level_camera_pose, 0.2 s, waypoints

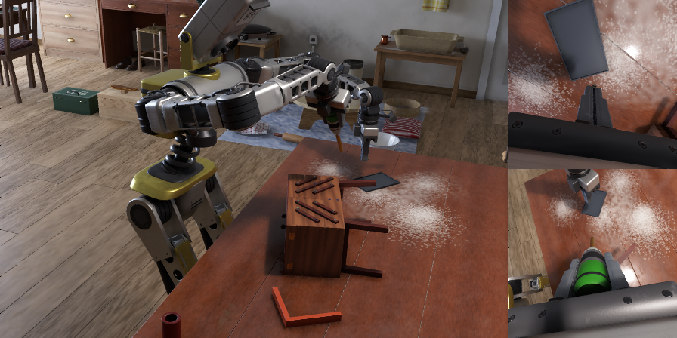R 237 559 1571, 29 81 50, 86 1 -50, 37. L 384 770 1814, 0 100 0, 2 0 -100, 2. Base. Camera 885, 1 41 91, 100 -2 0
R559640643529581550586501450037 L596693703500600500502500400002 B500500500

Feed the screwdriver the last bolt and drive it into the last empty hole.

R559640643529581551586500450000 L593690702500600500474500403000
